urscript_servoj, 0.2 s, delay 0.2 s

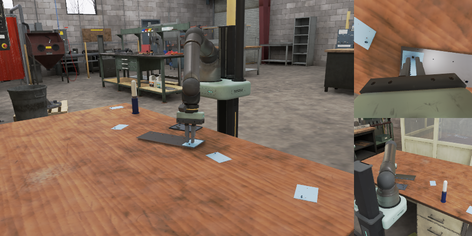R joints -35 68 12 62 -17 43 17, 573 448 789, 11 7 -99, 54 -84 0, 13. Torso joints 555. Base. Camera 1327 1376 1209, -58 -78 -26, -80 60 -3
servoj([-0.6028, 1.1947, 0.2031, 1.0846, -0.2940, 0.7527, 0.3009])
rq_move(225)
set_torso([0.555])
set_base([0.000, 0.000, 0.0000])

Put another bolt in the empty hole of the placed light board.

servoj([-0.6005, 1.1670, 0.2059, 1.0974, -0.2905, 0.7681, 0.2992])
